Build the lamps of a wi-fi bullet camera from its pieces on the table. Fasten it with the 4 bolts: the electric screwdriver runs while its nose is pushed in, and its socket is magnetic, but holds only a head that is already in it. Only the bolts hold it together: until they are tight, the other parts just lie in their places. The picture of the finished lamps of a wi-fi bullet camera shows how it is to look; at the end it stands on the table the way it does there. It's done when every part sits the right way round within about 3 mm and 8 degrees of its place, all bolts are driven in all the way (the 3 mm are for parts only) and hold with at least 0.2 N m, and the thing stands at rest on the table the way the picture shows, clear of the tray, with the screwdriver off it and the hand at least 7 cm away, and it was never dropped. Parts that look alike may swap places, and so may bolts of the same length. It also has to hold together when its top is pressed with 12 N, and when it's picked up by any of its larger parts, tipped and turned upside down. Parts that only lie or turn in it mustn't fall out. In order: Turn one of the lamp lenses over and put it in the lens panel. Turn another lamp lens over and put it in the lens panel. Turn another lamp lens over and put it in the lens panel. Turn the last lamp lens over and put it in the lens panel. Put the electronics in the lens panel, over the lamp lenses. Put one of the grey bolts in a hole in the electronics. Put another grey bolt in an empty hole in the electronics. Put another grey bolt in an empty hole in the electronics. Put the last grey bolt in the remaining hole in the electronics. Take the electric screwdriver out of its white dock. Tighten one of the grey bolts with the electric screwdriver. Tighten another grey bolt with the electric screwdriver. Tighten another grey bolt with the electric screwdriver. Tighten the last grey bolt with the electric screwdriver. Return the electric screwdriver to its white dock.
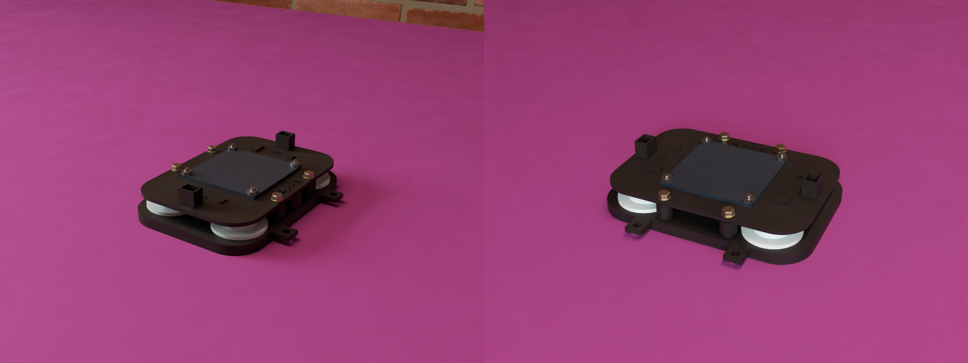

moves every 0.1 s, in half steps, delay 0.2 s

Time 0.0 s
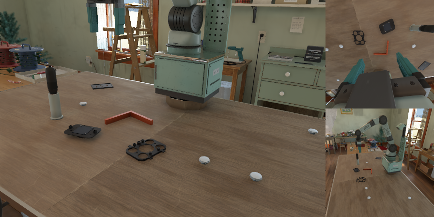C521 R456521447500600500415500552094e502427504

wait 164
R499502502500500500460
R496504502499502502460
R487512508496506502460
R473524518492510504461
R460540528490516508500
R448554538486524510500
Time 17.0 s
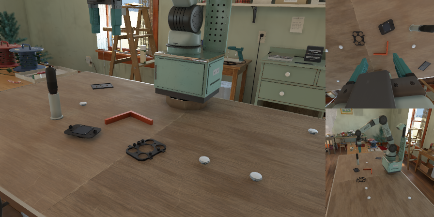C521 R453524449499600497417500556054e501427505

R442562548485528512500
R441562552484528513500
R442562555484528516500
R443562556486528517500
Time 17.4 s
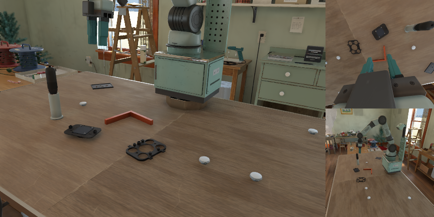C521 R442536458489599488428500570043e497427506

R445566557486528517500
R450566558486528517500
R452566562487530520500
R453564563489530519500
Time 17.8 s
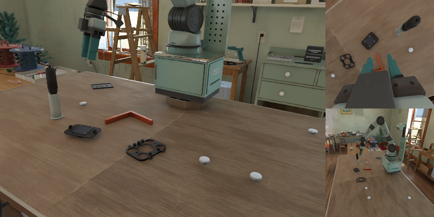C521 R432547468477596483442500581043e490430507

R457562565491528521500
R461562565491528521500
R466562566491528521500
R466564566493530522500
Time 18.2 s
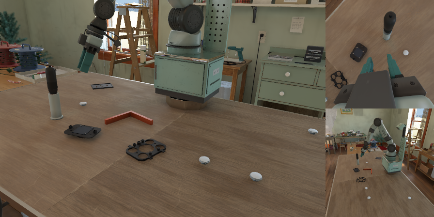C521 R423561481460590483460500592043e477436508

R467564567494530523500
R470562567496528521500
R470570571496528521500
R473578569498526521500
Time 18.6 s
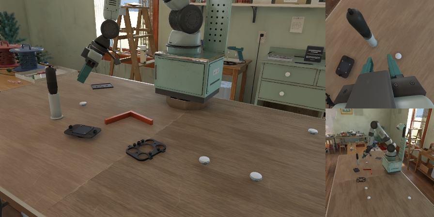C521 R415576497442581490483500598043e462448508

R478584562499524519500
R484582549500518514500
R491566532501512510500
R495544518
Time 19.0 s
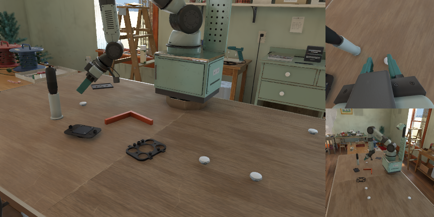C521 R411591509432573499498500600043e447468507

R498522506501502503500
R499508502
hold
hold
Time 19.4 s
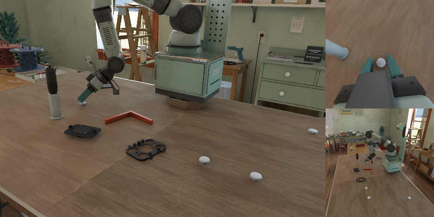C521 R410599512429571502502500600043e443476506

hold
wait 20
R500504500
R502510501
R502518501
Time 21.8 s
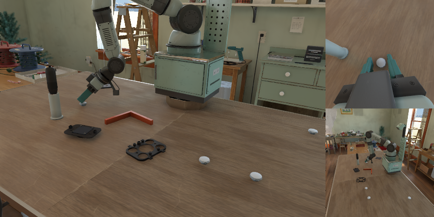C521 R410599512429571502502499600043e443477506

R500522500
R498518499
R498512499
hold
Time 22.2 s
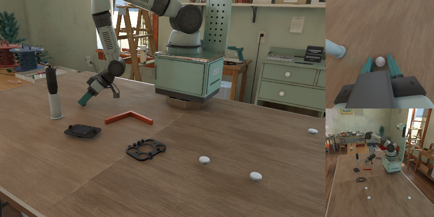C521 R410603512429571502502499600043e441481506

hold
R500500500500500500482
hold
hold
